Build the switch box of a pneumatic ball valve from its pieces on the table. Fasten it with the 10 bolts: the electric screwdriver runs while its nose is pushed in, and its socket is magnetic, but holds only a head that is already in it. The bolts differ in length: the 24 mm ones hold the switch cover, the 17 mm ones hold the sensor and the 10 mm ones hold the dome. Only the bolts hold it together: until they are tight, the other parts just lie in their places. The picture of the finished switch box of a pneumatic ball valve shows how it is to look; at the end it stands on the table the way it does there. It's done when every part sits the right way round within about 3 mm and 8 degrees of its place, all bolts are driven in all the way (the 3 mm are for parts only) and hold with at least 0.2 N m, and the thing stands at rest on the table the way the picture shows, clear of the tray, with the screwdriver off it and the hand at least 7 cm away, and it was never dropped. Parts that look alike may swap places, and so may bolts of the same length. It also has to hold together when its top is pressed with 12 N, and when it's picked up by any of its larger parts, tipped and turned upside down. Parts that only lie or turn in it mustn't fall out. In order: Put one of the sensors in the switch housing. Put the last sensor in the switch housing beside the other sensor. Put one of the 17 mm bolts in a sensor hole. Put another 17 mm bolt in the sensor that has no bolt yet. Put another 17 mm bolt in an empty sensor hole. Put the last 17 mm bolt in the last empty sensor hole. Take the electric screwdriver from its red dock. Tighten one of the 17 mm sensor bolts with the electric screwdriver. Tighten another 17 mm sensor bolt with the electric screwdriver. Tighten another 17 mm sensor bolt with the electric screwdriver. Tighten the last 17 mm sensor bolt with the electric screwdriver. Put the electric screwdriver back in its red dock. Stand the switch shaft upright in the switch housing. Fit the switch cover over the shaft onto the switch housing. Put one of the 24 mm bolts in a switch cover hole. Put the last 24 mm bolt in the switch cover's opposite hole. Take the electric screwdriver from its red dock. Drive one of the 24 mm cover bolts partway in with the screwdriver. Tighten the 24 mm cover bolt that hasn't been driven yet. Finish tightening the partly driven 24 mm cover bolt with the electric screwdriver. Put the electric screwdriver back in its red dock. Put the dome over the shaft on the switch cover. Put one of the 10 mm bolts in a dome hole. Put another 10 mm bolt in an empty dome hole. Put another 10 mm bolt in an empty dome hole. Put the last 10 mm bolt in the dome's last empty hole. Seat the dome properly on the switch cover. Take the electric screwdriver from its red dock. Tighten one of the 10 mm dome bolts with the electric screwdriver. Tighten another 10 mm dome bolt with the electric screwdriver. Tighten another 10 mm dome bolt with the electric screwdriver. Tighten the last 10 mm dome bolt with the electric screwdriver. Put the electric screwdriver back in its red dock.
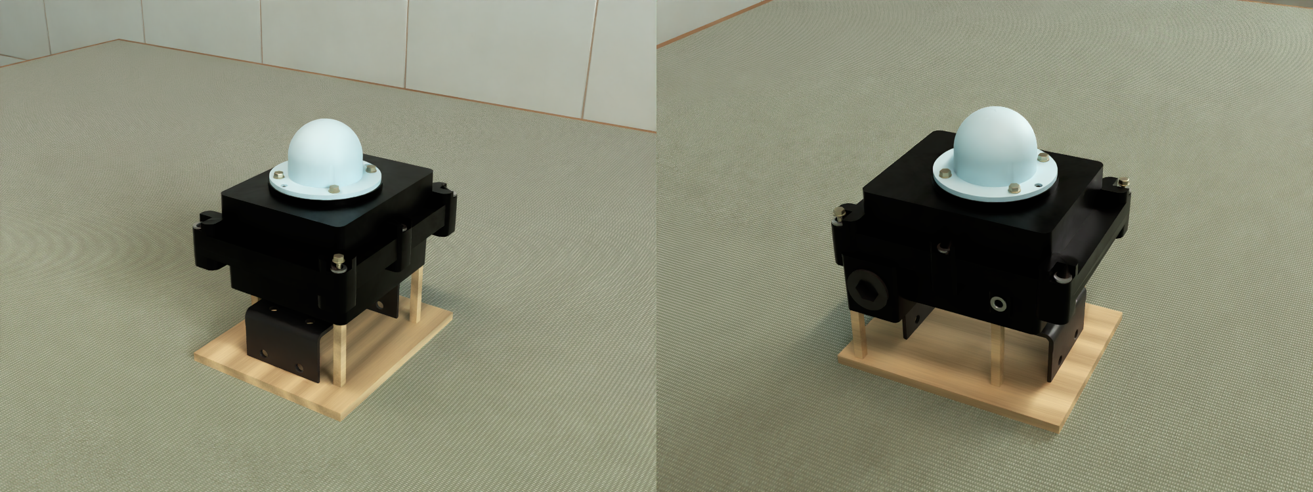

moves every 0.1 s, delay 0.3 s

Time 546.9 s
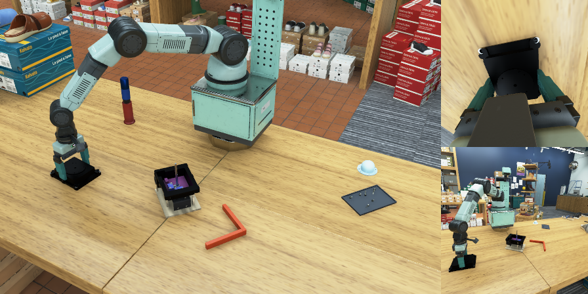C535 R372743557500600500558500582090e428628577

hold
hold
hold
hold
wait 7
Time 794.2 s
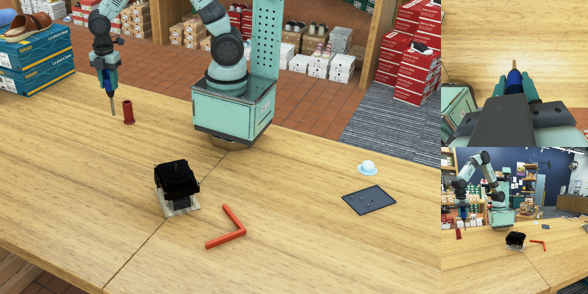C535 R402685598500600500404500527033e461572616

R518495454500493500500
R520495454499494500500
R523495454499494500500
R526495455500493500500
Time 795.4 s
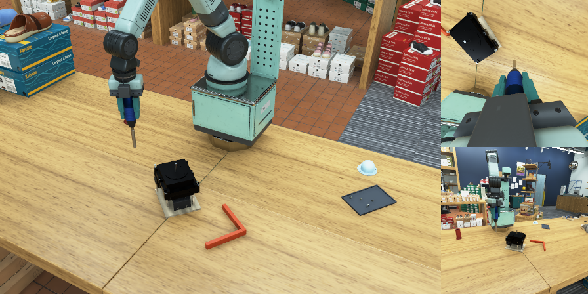C535 R434681541500600500400500497033e470572594

R542495470500494500500
R544496472500493500500
R546496474500493500500
R547497477500493500500
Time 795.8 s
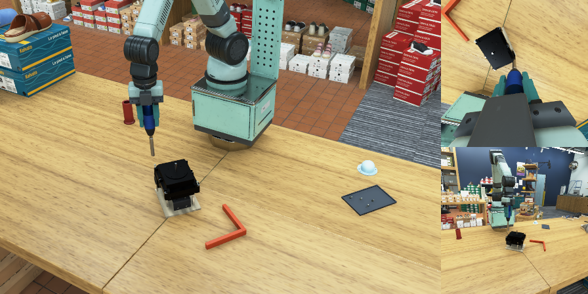C535 R451679528500600500401500487033e476572589

R545498481500494499500
R540499485500495499500
R531500490499496500500
R523502493499496500500e503502495
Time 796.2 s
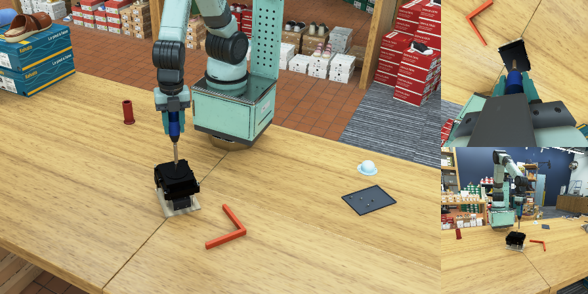C535 R469678519500600500403500478033e480572585

R513503496
R504503498
hold
R500500500
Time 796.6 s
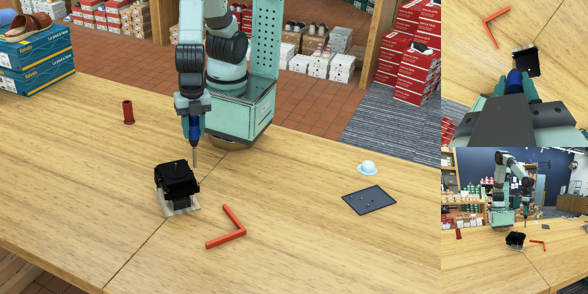C535 R481679514500600500404500472033e484573581

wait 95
R500502500
R500509500
R500516500
R501522500
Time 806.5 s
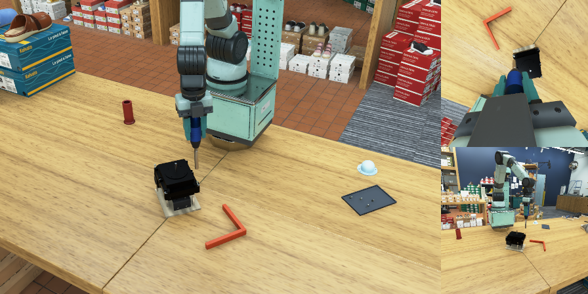C535 R482680514500600499404500472033e484573580

R501523500
R500517500
R499509499
R499504500
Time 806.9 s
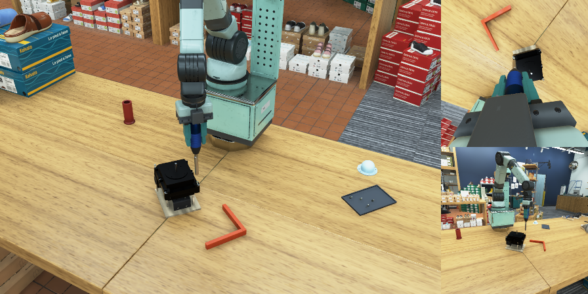C535 R482688514500600500404500472033e482576576

R500502500
hold
R500502500
hold
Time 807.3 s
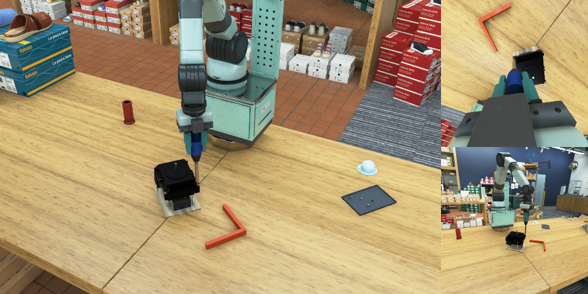C535 R482691514500600499404500472033e481577574

hold
hold
hold
hold
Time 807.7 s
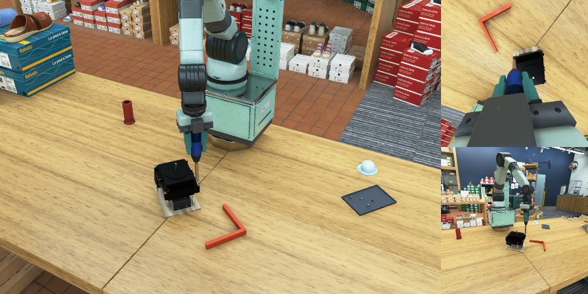C535 R482692514500600499404500472033e481577574

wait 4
R500500501
R499500501
R499501500
R500501499
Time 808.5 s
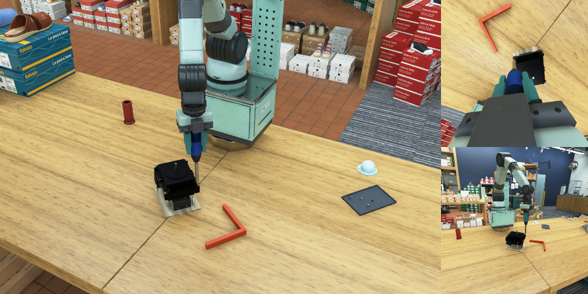C535 R482692514500600499404500472033e481577574

hold
hold
R501501501
hold
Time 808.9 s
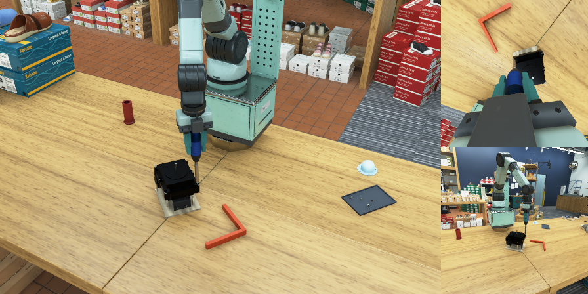C535 R482692514500600499404500472033e481577574

hold
R500500500501500500500
R499501499
R500501498
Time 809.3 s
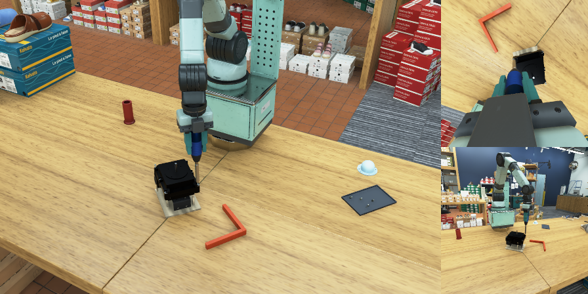C535 R482692514500600499404500472033e481577574

hold
R500501500
R500501501
hold
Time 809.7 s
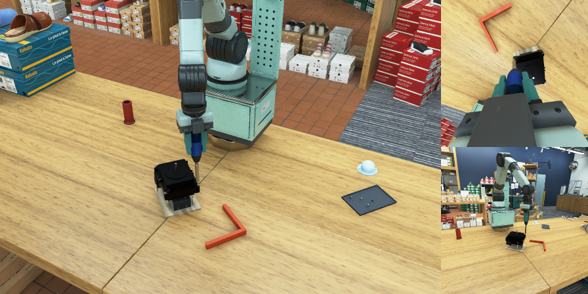C535 R482692514500600500404500472033e481577573

R500500501
R499500500
hold
hold
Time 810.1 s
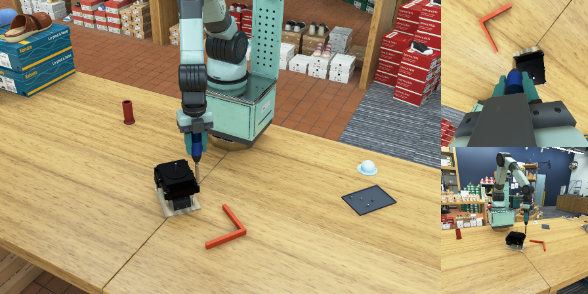C535 R482692514500600500404500472033e481577574

hold
hold
hold
hold
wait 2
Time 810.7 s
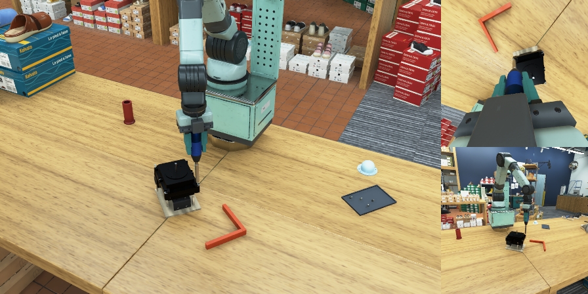C535 R482692514500600500404500472033e481577574

hold
R501500500
hold
R502500499
hold
R501501500
R500502500
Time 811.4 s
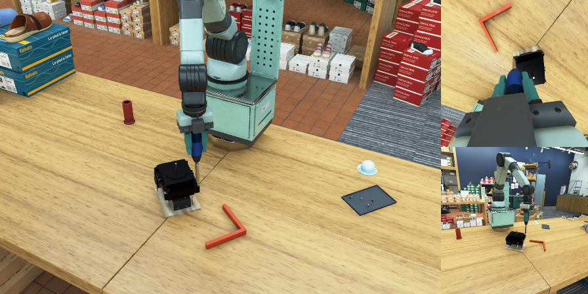C535 R482692514500600500404500472033e481577574

hold
hold
R500502501
hold
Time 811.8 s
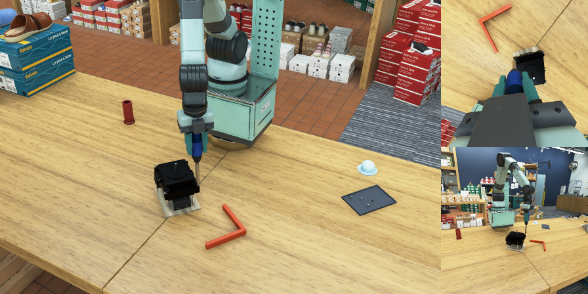C535 R482692513500600500404500472033e481577573

hold
hold
hold
hold
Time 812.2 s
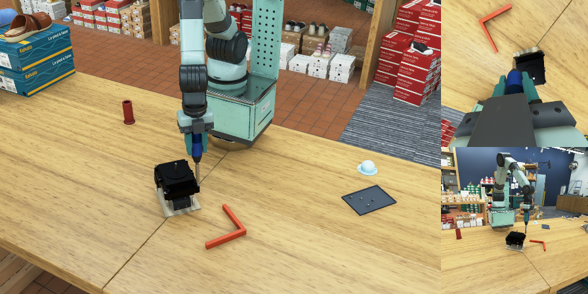C535 R482692513500600500404500472033e481577573

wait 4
R500503500
hold
R500503501
hold
hold
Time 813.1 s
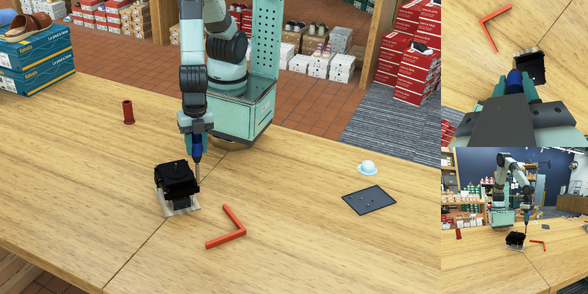C535 R482692513500600499404500472033e481578573

R500503501
hold
R501503500
hold
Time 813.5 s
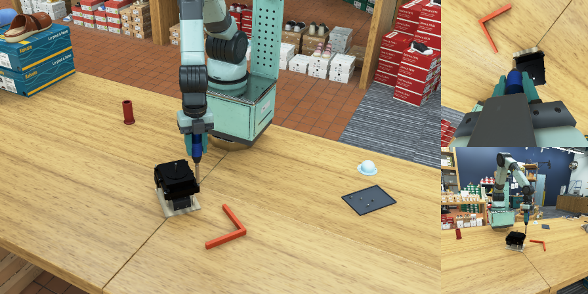C535 R482692513500600500404500472033e481578573

hold
R500503501
hold
R500503500
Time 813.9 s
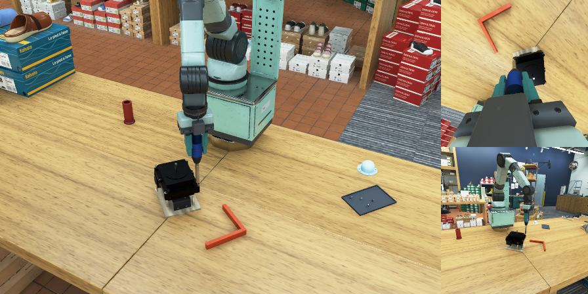C535 R482693513500600500404500472033e482578573

hold
hold
R501503500
hold
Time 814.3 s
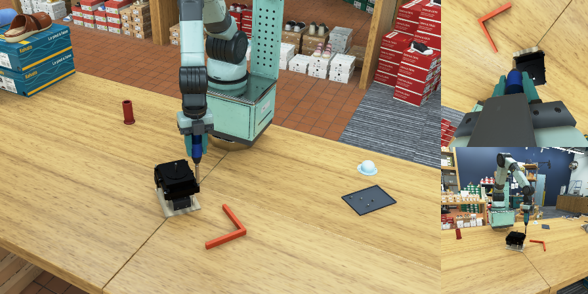C535 R482693513500600500404500472033e481578573

hold
hold
hold
hold
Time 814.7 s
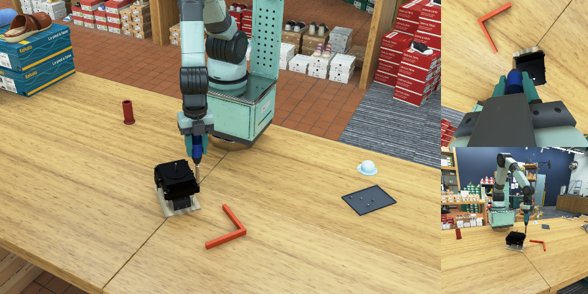C535 R482693513500600500404500472033e481578572

Re506500498
hold
hold
hold
